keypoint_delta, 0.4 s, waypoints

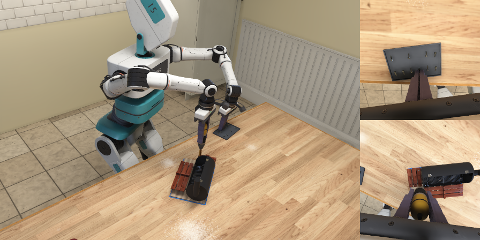R 156 906 1229, 0 100 0, -48 0 -88, 36. L 299 1077 1569, -14 98 11, -61 0 -79, 2. Base. Camera 1094, 3 55 83, 100 -6 0

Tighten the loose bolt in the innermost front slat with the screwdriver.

R500504500495500491505500509 L500502500502500504497500497 B500500500
